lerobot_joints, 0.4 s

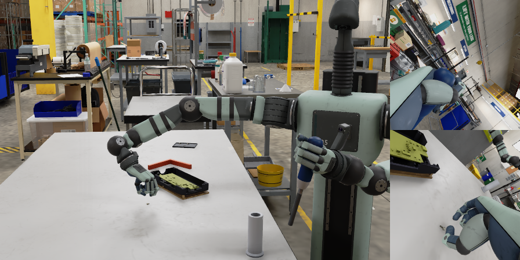R joints 111 69 3 44 -36 -91 -109, 361 -564 28, 1 9 -100, 6 99 9, 7, tips 14 26 91, 15 53 92, 6 37 62, -8 34 55. L joints 86 27 82 81 -35 26 -3, 691 9 354, 39 -83 40, -89 -45 -8, 0, tips 30 -53 87, 16 -30 66, 5 -27 63, -7 -23 60. Torso joints 625. Base. Camera 1615 261 589, -87 -45 -22, -45 89 -1
{"right_j1.pos": 111.4, "right_j2.pos": 68.8, "right_j3.pos": 3.0, "right_j4.pos": 44.0, "right_j5.pos": -36.4, "right_j6.pos": -91.0, "right_j7.pos": -109.3, "right_grip.pos": 8, "right_thumb_x.pos": 14.4, "right_thumb_y.pos": 25.8, "right_thumb_z.pos": 90.8, "right_index_x.pos": 15.0, "right_index_y.pos": 53.1, "right_index_z.pos": 91.9, "right_middle_x.pos": 5.5, "right_middle_y.pos": 36.9, "right_middle_z.pos": 61.8, "right_ring_x.pos": -8.4, "right_ring_y.pos": 33.5, "right_ring_z.pos": 55.4, "left_j1.pos": 86.1, "left_j2.pos": 26.7, "left_j3.pos": 82.4, "left_j4.pos": 80.7, "left_j5.pos": -35.0, "left_j6.pos": 26.2, "left_j7.pos": -2.6, "left_grip.pos": 0, "left_thumb_x.pos": 30.4, "left_thumb_y.pos": -52.6, "left_thumb_z.pos": 86.8, "left_index_x.pos": 16.4, "left_index_y.pos": -29.8, "left_index_z.pos": 65.5, "left_middle_x.pos": 4.6, "left_middle_y.pos": -27.3, "left_middle_z.pos": 63.2, "left_ring_x.pos": -7.1, "left_ring_y.pos": -23.3, "left_ring_z.pos": 59.6, "t1.pos": 625.4, "forward.pos": 0.0, "left.pos": 0.0, "turn_left.pos": 0.0}

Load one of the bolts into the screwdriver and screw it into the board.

{"right_j1.pos": 109.3, "right_j2.pos": 69.4, "right_j3.pos": 1.1, "right_j4.pos": 45.8, "right_j5.pos": -38.7, "right_j6.pos": -88.1, "right_j7.pos": -110.5, "right_grip.pos": 8, "right_thumb_x.pos": 14.4, "right_thumb_y.pos": 25.6, "right_thumb_z.pos": 90.8, "right_index_x.pos": 15.0, "right_index_y.pos": 53.2, "right_index_z.pos": 91.8, "right_middle_x.pos": 5.5, "right_middle_y.pos": 36.9, "right_middle_z.pos": 61.9, "right_ring_x.pos": -8.4, "right_ring_y.pos": 33.5, "right_ring_z.pos": 55.4, "left_j1.pos": 86.2, "left_j2.pos": 26.8, "left_j3.pos": 82.4, "left_j4.pos": 80.9, "left_j5.pos": -34.7, "left_j6.pos": 26.2, "left_j7.pos": -2.6, "left_grip.pos": 0, "left_thumb_x.pos": 28.5, "left_thumb_y.pos": -63.1, "left_thumb_z.pos": 80.2, "left_index_x.pos": 16.8, "left_index_y.pos": -36.7, "left_index_z.pos": 42.6, "left_middle_x.pos": 5.3, "left_middle_y.pos": -35.6, "left_middle_z.pos": 41.0, "left_ring_x.pos": -9.0, "left_ring_y.pos": -36.3, "left_ring_z.pos": 38.6, "t1.pos": 625.5, "forward.pos": -0.2, "left.pos": -0.2, "turn_left.pos": 0.0}
